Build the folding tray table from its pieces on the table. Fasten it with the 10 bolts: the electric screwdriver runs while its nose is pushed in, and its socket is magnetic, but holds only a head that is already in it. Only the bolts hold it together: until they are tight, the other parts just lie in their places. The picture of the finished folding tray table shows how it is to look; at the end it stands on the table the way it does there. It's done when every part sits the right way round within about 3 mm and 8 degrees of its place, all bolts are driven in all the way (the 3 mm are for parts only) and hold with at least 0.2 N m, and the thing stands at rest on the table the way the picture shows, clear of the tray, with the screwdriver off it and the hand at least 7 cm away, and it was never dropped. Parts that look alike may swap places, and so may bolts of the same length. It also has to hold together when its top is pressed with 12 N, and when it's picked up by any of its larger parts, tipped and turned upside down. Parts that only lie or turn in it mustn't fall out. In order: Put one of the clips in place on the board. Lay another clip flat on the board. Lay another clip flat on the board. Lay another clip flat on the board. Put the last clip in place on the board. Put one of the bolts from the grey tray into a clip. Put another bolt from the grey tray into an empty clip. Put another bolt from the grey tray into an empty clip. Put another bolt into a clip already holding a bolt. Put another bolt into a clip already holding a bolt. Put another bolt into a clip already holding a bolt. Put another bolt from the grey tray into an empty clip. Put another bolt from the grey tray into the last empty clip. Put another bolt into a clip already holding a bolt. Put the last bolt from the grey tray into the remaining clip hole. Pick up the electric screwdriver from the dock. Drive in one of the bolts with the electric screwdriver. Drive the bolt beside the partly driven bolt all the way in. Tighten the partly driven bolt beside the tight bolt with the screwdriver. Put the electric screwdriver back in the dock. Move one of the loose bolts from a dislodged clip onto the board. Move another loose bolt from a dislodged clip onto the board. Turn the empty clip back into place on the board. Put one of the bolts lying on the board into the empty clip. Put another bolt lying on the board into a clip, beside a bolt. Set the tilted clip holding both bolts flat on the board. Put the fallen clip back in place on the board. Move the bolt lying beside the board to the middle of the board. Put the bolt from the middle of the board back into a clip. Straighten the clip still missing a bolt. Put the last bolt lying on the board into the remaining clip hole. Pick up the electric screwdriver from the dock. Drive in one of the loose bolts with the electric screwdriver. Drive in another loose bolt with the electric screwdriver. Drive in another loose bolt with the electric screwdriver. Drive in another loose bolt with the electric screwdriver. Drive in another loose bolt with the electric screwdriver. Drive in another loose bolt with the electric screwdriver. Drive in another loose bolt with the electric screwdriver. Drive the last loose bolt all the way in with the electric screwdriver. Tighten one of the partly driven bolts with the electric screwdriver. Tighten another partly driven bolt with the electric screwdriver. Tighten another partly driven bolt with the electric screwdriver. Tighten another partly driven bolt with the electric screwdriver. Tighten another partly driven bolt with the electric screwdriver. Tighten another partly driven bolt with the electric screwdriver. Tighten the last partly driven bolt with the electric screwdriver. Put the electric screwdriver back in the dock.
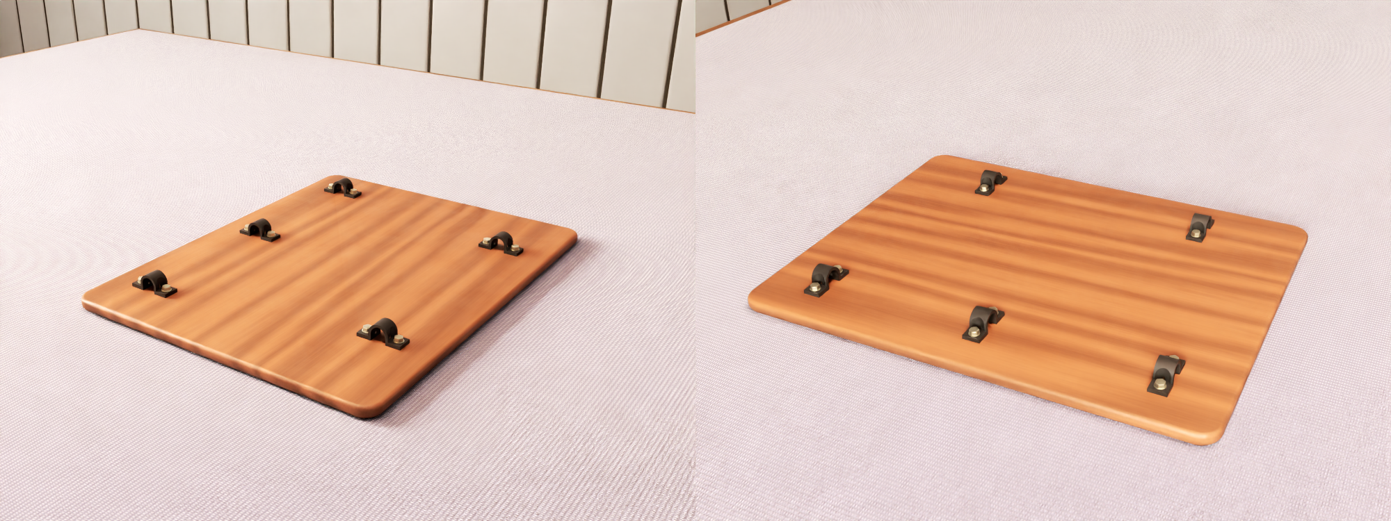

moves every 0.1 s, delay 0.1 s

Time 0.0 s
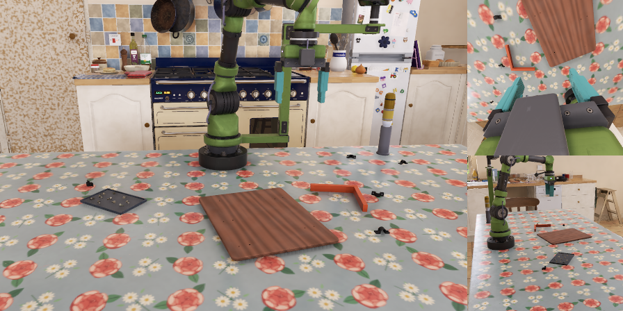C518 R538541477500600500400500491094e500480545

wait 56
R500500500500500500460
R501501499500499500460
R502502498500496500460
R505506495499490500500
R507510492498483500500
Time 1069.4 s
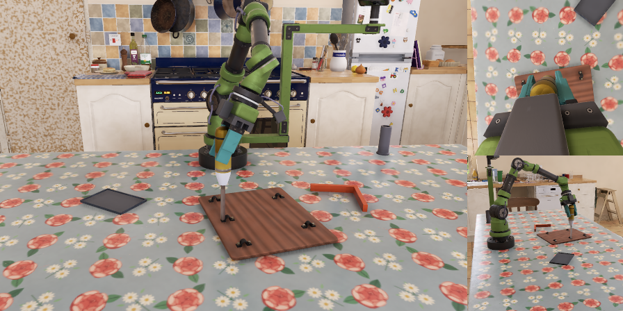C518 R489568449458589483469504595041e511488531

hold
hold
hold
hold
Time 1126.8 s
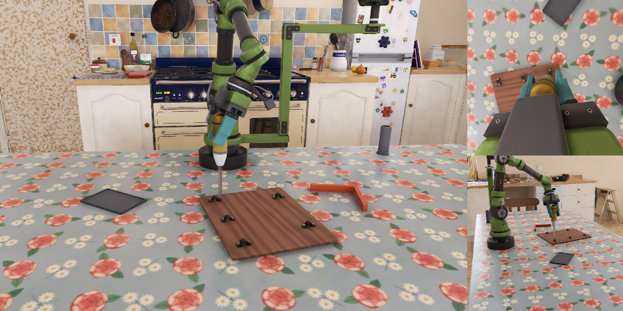C518 R487566478459590483470504595041e494478554

hold
R500501502
hold
R500501502
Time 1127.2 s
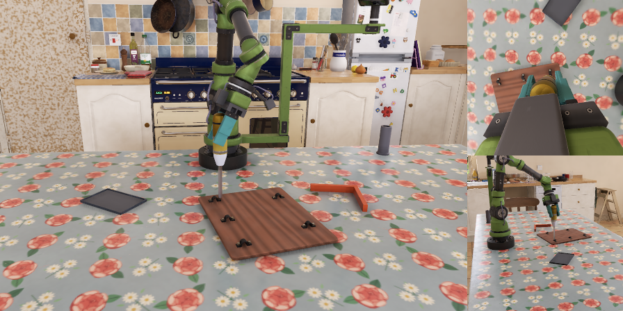C518 R487566478459589483470504595041e493478554

hold
hold
hold
hold
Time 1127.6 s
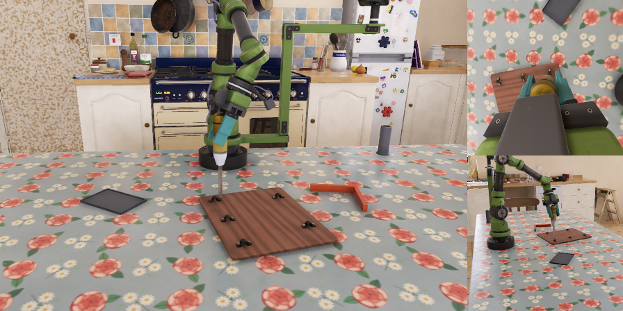C518 R487566478459589483469504595041e493478554

hold
hold
hold
hold
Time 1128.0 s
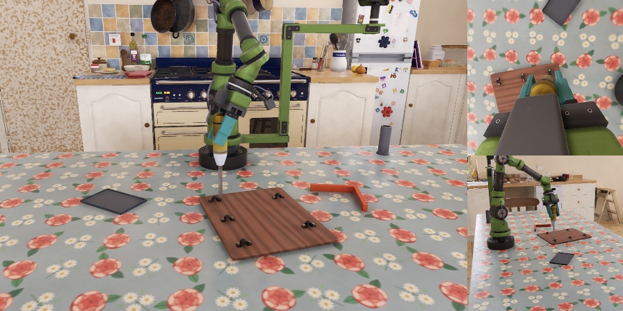C518 R487566478459589483469504595041e493478554

hold
R500500501
hold
R500499500
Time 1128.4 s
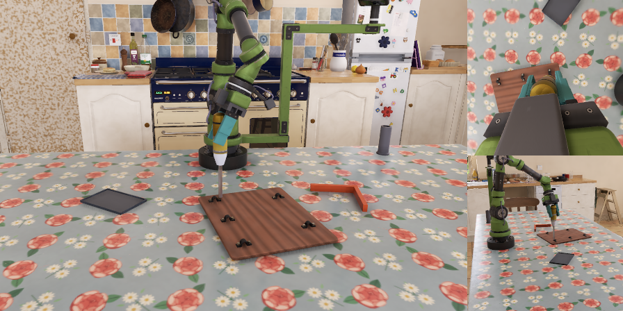C518 R487566479459590483470504595041e493478555

R500498499
R500496499
R500493499
R500493498
